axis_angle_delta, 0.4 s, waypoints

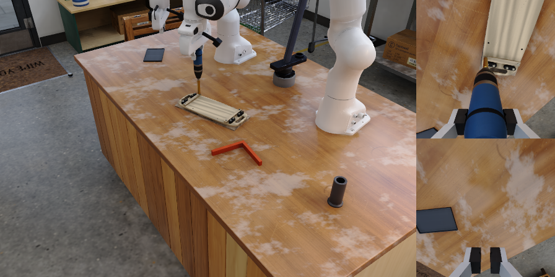R 401 -400 219, 0 0 -100, 65 76 0, 10. L 400 -102 212, -1 1 -100, 87 50 0, 36. Camera 1173 1180 917, -43 -67 -60, -84 55 -2

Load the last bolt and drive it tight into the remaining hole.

right position: 0.0 0.0 0.0; gripper: 1.0
left position: -0.1 0.0 -0.4; rotation: -0.80 -0.57 0.19 0.2; gripper: 0.0
